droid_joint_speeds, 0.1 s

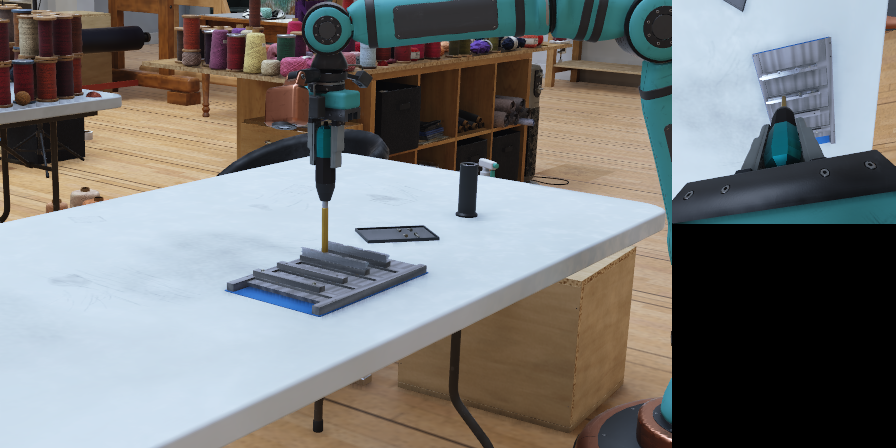R joints -35 12 85 0 83 -54, 654 411 205, -1 0 -100, -100 2 1, 33. Base. Camera -409 1958 572, 54 -80 -25, -83 -56 2

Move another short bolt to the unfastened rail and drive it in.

[0.00, 0.00, 0.00, 0.00, 0.00, 0.00, 1.00, 0.000, 0.000, 0.00]
